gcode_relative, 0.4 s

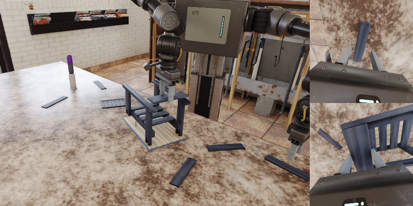R 544 -42 228, 0 0 -100, -60 -80 0, 56. L 492 469 77, 0 0 -100, 91 -41 0, 55. Base. Camera 1364 260 624, -82 -36 -44, -41 91 3

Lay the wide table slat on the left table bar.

T1 G91 G1 X-1.7 Y3.0 Z-15.6 A1.6 B1.5 C0.1 S46.0
